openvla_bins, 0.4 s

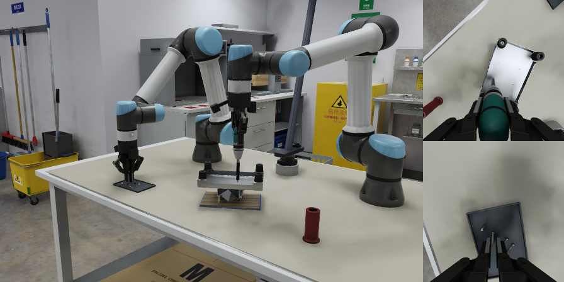R -328 140 1489, 0 98 22, 75 -14 64, 8. L 91 -14 1249, -1 97 22, -19 -22 96, 35. Camera 503, 0 -98 -22

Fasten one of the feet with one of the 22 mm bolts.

128 130 128 128 128 128 27 128 130 128 128 128 128 75
